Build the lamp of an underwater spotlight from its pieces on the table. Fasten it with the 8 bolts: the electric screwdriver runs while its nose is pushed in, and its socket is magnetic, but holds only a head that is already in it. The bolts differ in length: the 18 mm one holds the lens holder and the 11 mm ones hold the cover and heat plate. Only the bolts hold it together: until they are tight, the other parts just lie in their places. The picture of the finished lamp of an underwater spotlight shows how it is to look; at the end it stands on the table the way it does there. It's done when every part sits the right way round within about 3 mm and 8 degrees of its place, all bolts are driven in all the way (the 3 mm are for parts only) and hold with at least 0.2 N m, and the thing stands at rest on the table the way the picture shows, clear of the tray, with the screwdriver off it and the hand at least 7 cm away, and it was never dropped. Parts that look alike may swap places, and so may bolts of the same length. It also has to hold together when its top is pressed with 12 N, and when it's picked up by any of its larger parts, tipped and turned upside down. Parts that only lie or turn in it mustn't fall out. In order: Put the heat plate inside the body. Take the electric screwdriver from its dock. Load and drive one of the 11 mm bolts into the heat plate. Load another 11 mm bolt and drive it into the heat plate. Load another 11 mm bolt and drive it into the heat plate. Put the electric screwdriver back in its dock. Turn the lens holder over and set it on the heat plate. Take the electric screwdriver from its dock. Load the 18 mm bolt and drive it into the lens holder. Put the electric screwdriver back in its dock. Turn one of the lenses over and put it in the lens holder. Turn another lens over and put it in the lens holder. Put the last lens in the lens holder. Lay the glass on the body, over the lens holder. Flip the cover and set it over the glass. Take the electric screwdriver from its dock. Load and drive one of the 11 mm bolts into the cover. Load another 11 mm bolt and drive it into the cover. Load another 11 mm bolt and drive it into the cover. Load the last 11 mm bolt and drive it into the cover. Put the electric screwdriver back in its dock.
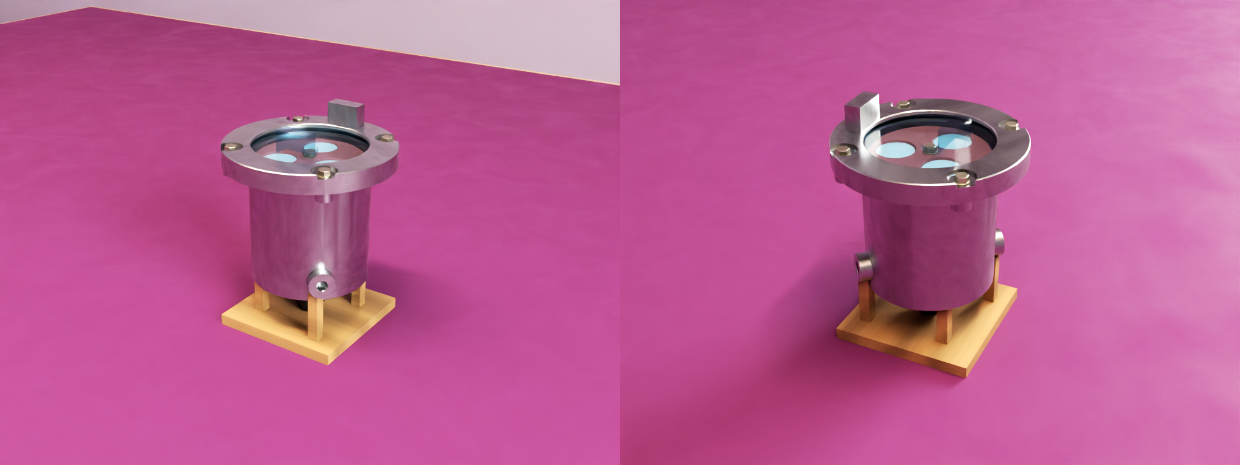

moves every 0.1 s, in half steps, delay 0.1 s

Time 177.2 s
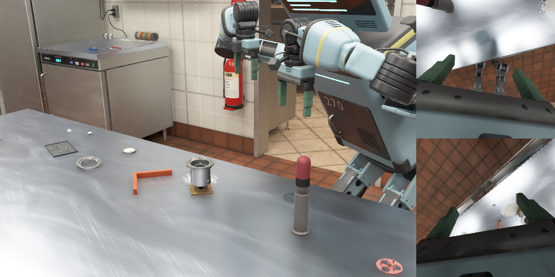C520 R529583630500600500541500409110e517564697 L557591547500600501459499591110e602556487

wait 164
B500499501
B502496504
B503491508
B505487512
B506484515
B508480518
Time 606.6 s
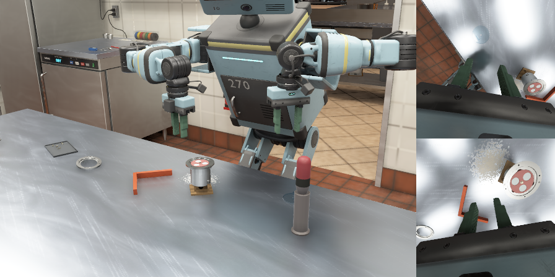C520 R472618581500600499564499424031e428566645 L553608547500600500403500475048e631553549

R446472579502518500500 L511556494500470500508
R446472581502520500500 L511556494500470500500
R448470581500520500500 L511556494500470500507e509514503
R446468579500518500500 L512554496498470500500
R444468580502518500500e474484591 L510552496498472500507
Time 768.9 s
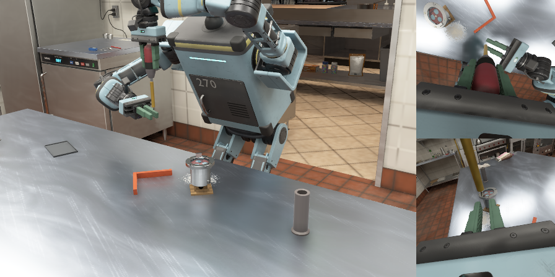C520 R451609601568517429428500431015e387608713 L450567602500600501419499559036e524521580

hold
hold
hold
L500498500
hold
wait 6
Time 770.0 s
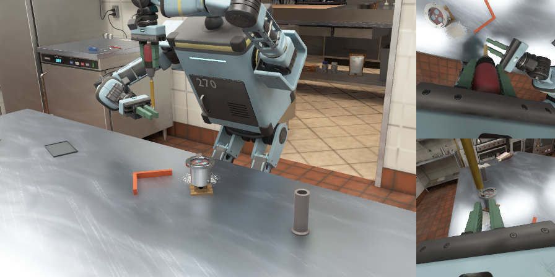C520 R450609601568517429428500431015e387608713 L451567602500600501419499559036e524521580

hold
hold
hold
hold
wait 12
R498500502 L502498498
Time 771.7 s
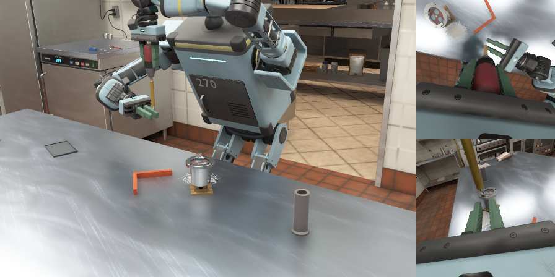C520 R451609601568517429428500431015e387608713 L451567602500600501420499559036e524521580

R491498509 L505502493
R486498514500498502508 L512506484e515500492
R491502509503494504500 L521514468
R503508495505490507518 L533520454
R527516467506484511500e501494439 L541530441
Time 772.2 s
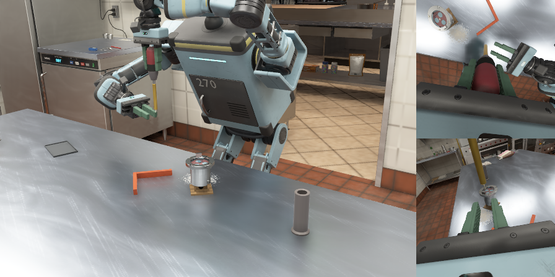C520 R449609604570519431430500429029e387607715 L454569597500600501420499559036e527522578

R549526442508478515523 L546532432
R562530430511474517500 L548534430e553520465
R565532427511474517524 L548532432
R565530427511474517500 L548530432
R563530427511474517523 L546532434500500498500e549524476
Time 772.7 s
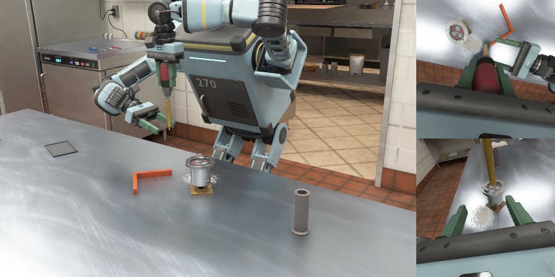C520 R463616587579535450448497415079e391607689 L467579578500600501420499559036e542528567

R561530428508474515500 L547532436
R562534430508476513516 L547534436
R556532434508480513500 L545534438
R550534447506484511500 L540534443e539520488
R539534465503490506500 L530530457
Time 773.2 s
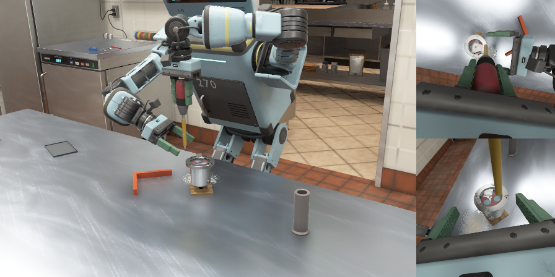C520 R480625568583548473469500405108e409604658 L479589560500600501420500559036e555536561

R529530481 L518526471
R519522491 L508518487
R512512496 L503510495
hold
R500502500
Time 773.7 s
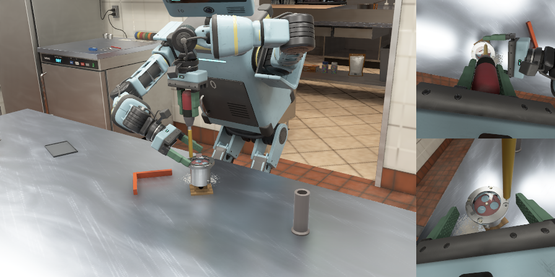C520 R486631564583549475472500404108e418604651 L483594555501600501420500559036e559539559

hold
R500500500
hold
hold
hold
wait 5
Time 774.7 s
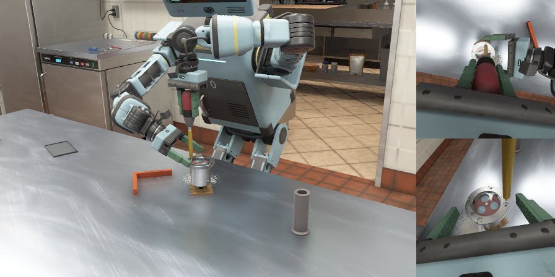C520 R486631564583550475471500404108e418604651 L483594555500600501420500559036e559539559

hold
R500502500
R504510499
R510518496
R515524496
R517522495500500500492
R513516494
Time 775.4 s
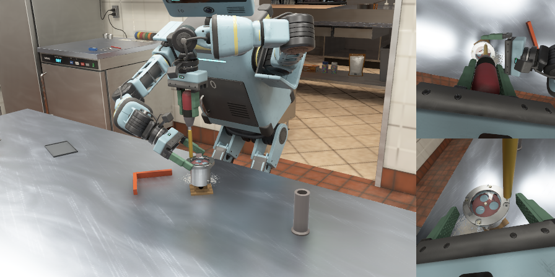C520 R488635563583549475472500404108e421606651 L483594555500600501420500559036e559539559

R510506496
hold
R500500500
R500500500500500500478
R500500500
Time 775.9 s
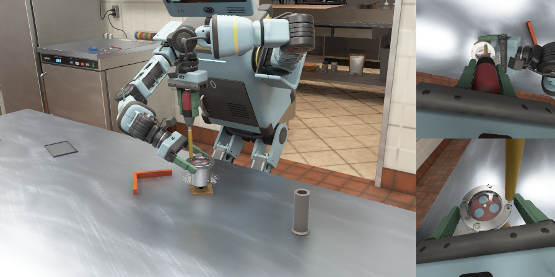C520 R490637562583550475472500404100e423607650 L483594555500600501420500559036e559539559

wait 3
R500502498
R500504498
hold
R500506500
hold
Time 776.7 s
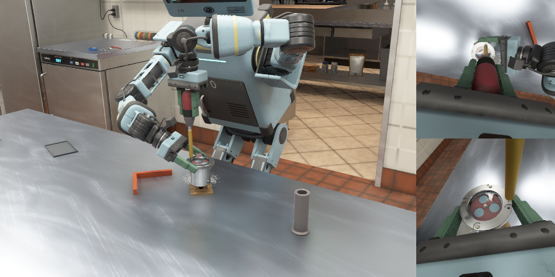C520 R490637562583549475472500404090e423607650 L483594555500600501420500559036e559539559

hold
R500506498500500502500
hold
hold
hold
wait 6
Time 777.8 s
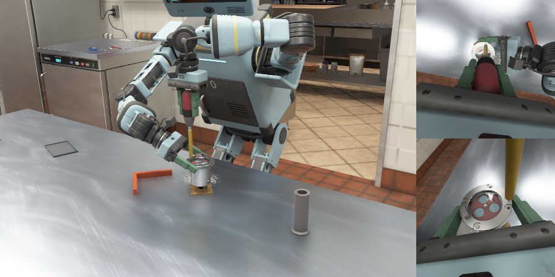C520 R490637562583549475472500404090e423607650 L483594555500600501420500559036e559539559

hold
L500500500
L500502500
L500506500
L500512500500500502500
L502516500
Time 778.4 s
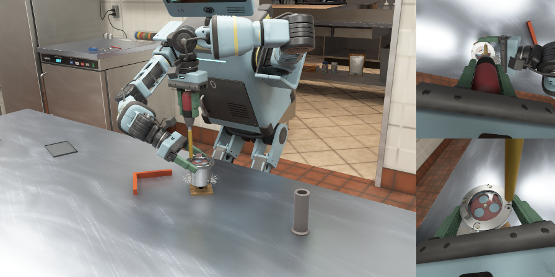C520 R490637562583549475472500404090e423607650 L483595555500600501420500559036e559539559

L502512498
L500508498
L498506498
L500504500
L500502500
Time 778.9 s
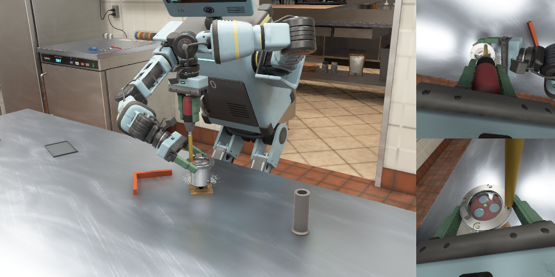C520 R490637562583549475472500404090e423607650 L483599555500600501420499559036e560541559

L500502498
L500504498
L500504500
L500502500
hold
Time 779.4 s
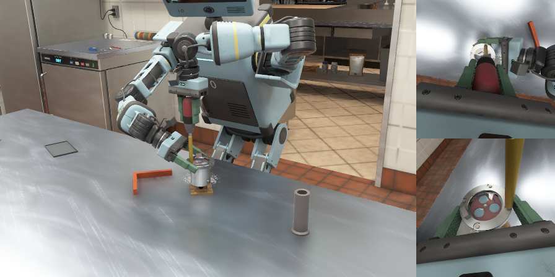C520 R490637562583549475472500404090e423607650 L483600555500600501420500559036e560542558

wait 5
L500500500
L500502500
L500506498
L500510498
hold
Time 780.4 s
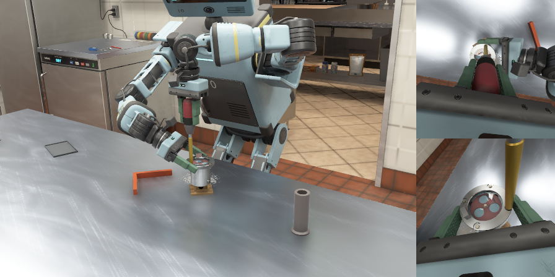C520 R490637562583549475472500404090e423607650 L483600555500600501420499559036e560542558

L500510498
hold
hold
hold
hold
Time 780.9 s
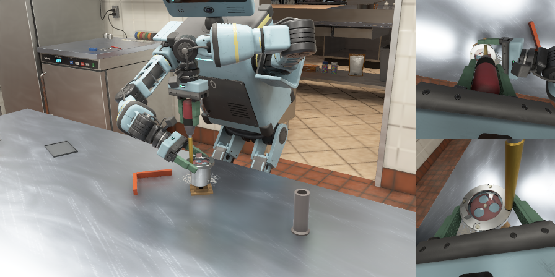C520 R490637562583549475472500404090e423607650 L483601555500600501420499559036e560542558

L500508500
hold
hold
hold
hold
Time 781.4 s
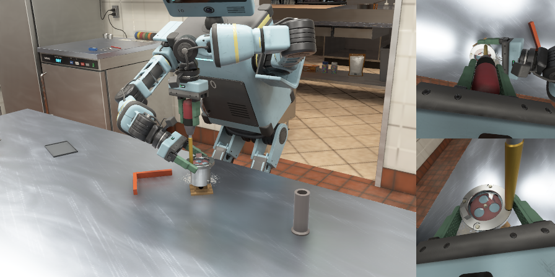C520 R490637562583549475472500404090e423607650 L483601555500600500420500559036e560542558

hold
hold
L502508500
hold
hold
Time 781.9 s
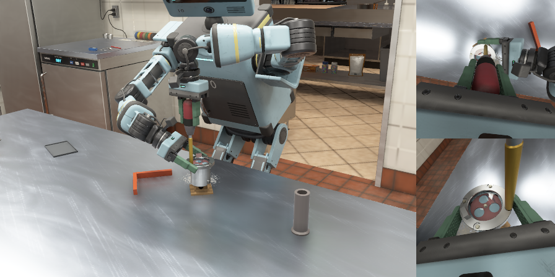C520 R490637562583549475472500404090e423607650 L483601555499600500420499559036e560543558

L500508498
hold
L500508500502500500500
L500508500
hold
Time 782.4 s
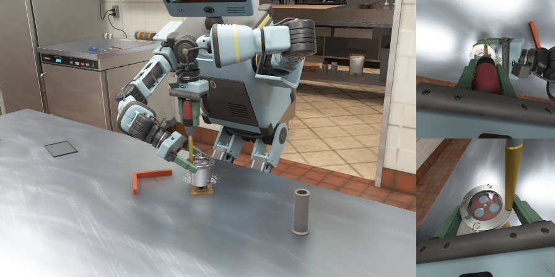C520 R490637562583549475472500404090e423607650 L483601555499600500419499559036e560543558

hold
hold
hold
L500508500
hold
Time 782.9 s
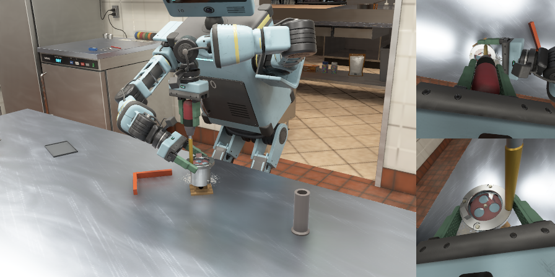C520 R490637562583549475472500404090e423607650 L483602555499600501419499559036e560543558

hold
L500508500
hold
hold
L500508500
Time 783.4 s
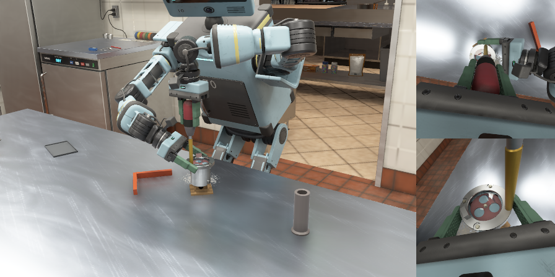C520 R490637562583549475472500404090e423607650 L483602555500600501419499559036e560543558

hold
hold
hold
hold
hold
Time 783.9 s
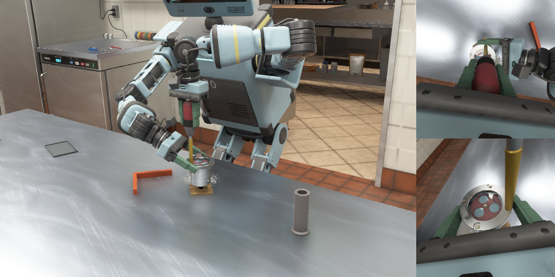C520 R490637562583549475472500404090e423607650 L483602555500600500419499559036e560543558

hold
hold
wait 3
L500504500
L500502500
L500498500
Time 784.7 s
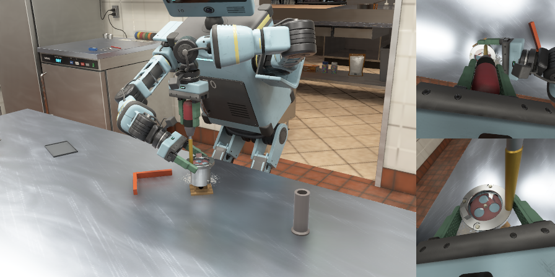C520 R490637562583549475472500404090e423607650 L483602555500600500419499559036e560543558

L500494500
L502490500
L502484500e501488504
L500480500
R498506500 L498480500
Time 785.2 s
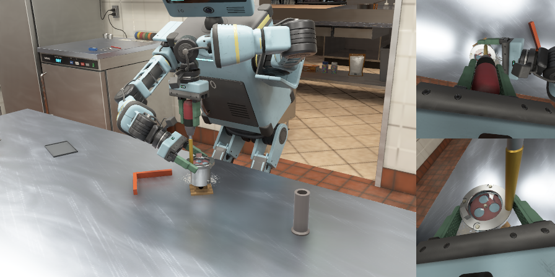C520 R490637562584549476472499404090e423607650 L483601555500600501419499559036e560542558

L500492500
L502498500
hold
hold
hold
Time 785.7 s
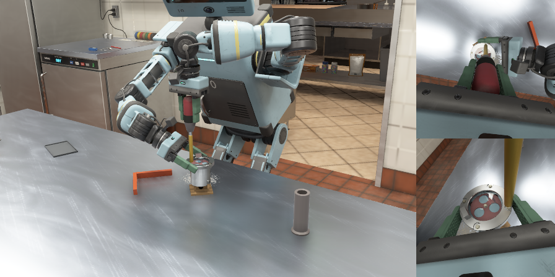C520 R490637562583550476472500404090e423606650 L483599555499600501420499559036e560541559

hold
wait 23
R500506500500500500518
hold
R502502500
hold
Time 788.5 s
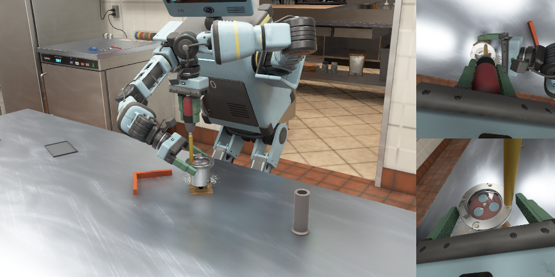C520 R490638562583549476472500404108e423607650 L483599555500600501419499559036e560541559

R498496500 L500496500
R492492503 L500492500
R485482504 L500484500
R475472508 L500474498
R464466518501500504500 L507468493
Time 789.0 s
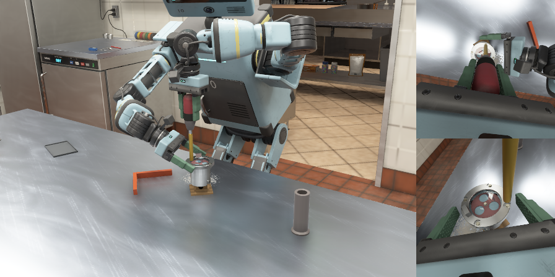C520 R488635563583550476472500404108e422606650 L483596555499600501419499559036e560541559

R454464530499498508500 L522468484
R446466543498496512500 L536476474
R439470560499496518500 L551486464e543500501
R437474573500494524500 L562492454
R436474579498492527500 L567496449
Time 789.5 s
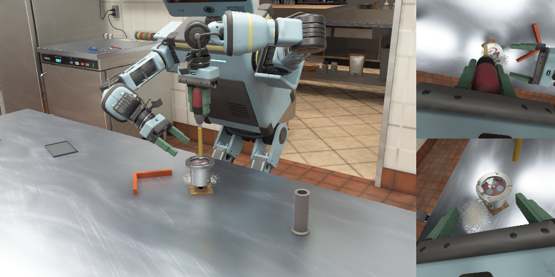C520 R473626574577559477474495403108e407600658 L492590548499600501420499559036e567540559

R436476581498490529500 L571500448
R434476581500490528500e442450556 L571500448e552512506
R432474582500490528500 L571498448
R430472582500488526500 L569498451
R428470580502488526500 L569498451
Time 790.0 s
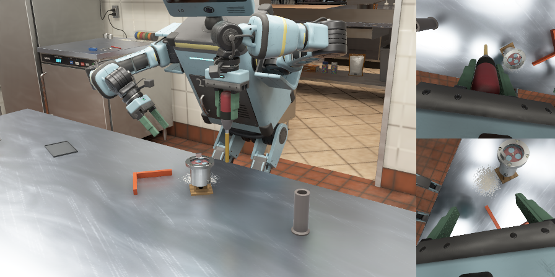C520 R455619597561577481485488402108e390587674 L512590533499600501420499559036e582544560

R427470578502488528500 L571498448
R427470576502488528500 L570498446e534508509
R427472578502488528500 L569498447
R428472580504488526500 L567498447498500498500
R426474585504488526500 L569500447
